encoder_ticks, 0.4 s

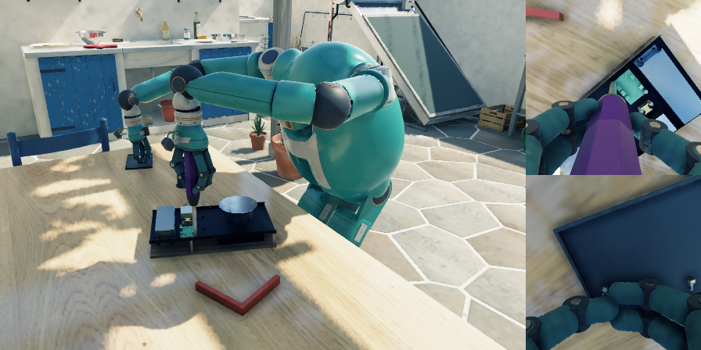R joints 70 74 -57 75 93 -82 140, 516 -424 15, -11 10 -99, -57 -82 -2, 0, tips 0 -5 128, 12 5 130, -12 5 130. L joints 102 57 -66 85 -89 96 -14, 569 189 184, 1 2 -100, 44 -90 -1, 22, tips 0 19 145, 12 -21 146, -12 -19 146. Torso joints 423. Base. Camera 892 1031 590, -48 -78 -39, -86 52 1
2841,2893,1402,2898,3109,1116,3636,0,0,-5,128,12,5,130,-12,5,130,3214,2699,1293,3011,1041,3140,1891,22,0,19,145,12,-21,146,-12,-19,146,423,0,0,2048

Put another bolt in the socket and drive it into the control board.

2842,2892,1402,2897,3109,1116,3636,0,0,-3,127,12,3,129,-12,3,129,3210,2698,1291,3012,1037,3135,1891,7,0,4,139,12,-7,141,-12,-8,142,423,0,0,2048
